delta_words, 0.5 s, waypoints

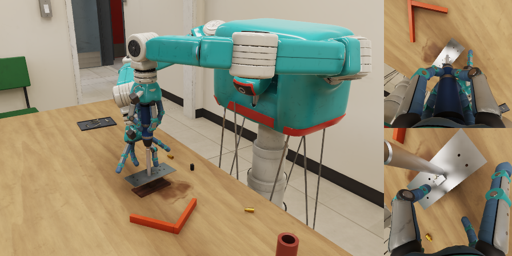R -138 503 933, 25 94 -23, -68 34 65, 86, tips 0 -49 123, 96 0 109, 0 49 123, -96 0 109. L -121 357 869, -2 100 -1, -83 -2 -56, 24, tips 0 17 121, 18 0 122, 0 -20 122, -19 0 122. Base. Camera 1315, 0 38 92, 100 -1 0

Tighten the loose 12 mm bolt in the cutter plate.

R right 0 tipaway 0 open 1t500501500i500500500m500500500r501500500 L right 1 down 1 tipaway 0 close 15t500472480i462501468m500540467r538500468 B500500500
